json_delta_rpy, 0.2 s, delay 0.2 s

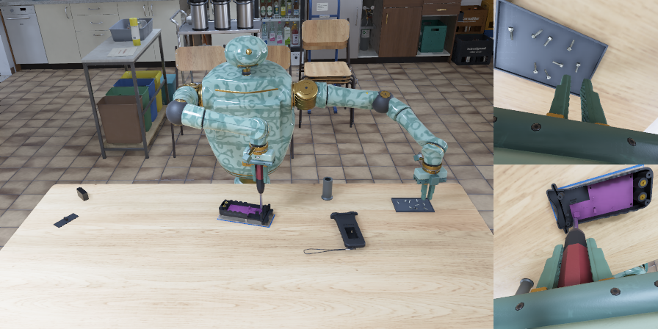R 413 59 173, -3 1 -100, -26 -96 0, 30. L 350 707 50, 0 0 -100, -15 99 0, 15. Base. Camera 1936 128 1078, -87 -7 -48, -6 100 -4

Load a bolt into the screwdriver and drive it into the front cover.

{"right": {"position": {"x": 0.4, "y": -0.7, "z": -1.0}, "grip": 0.00}}
